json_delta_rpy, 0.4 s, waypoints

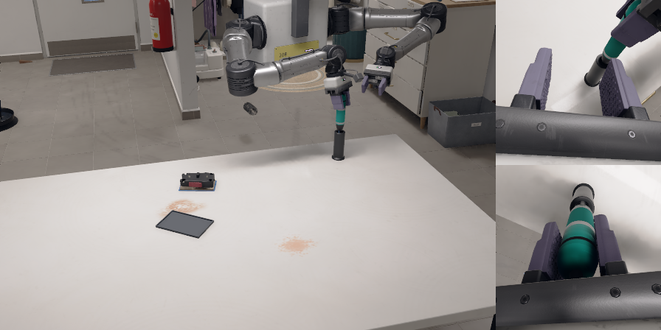R 479 -56 211, 25 10 -96, 38 -93 0, 32. L 474 79 244, 55 -76 -35, -81 -59 0, 50. Base. Camera 1982 -1191 948, -79 40 -46, 46 89 -2

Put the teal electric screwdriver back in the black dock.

{"right": {"position": {"x": 0.3, "y": -0.2, "z": -13.2}, "grip": 0.00}, "left": {"position": {"x": 0.2, "y": 0.1, "z": 0.1}}, "base": {"forward": 0.2, "left": 0.0, "turn_left": 0.0}}
